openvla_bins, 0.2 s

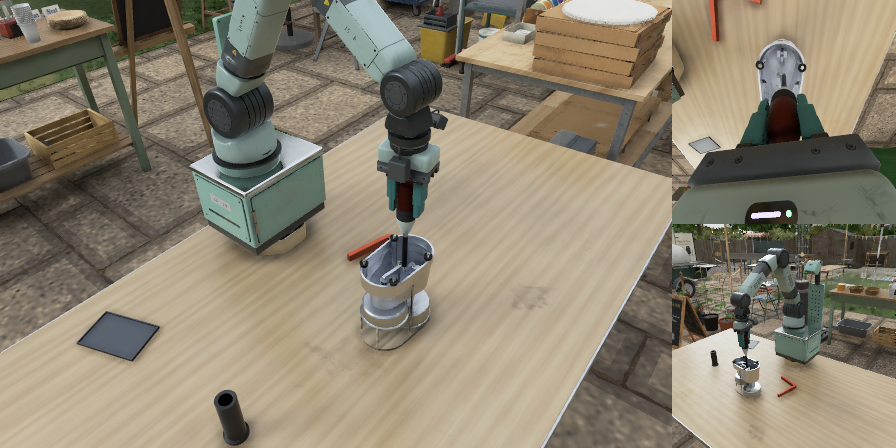R 128 -34 905, 6 78 62, 85 28 -44, 37. Camera 848, -5 -79 -62

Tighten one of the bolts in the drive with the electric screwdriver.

128 130 129 128 128 128 73
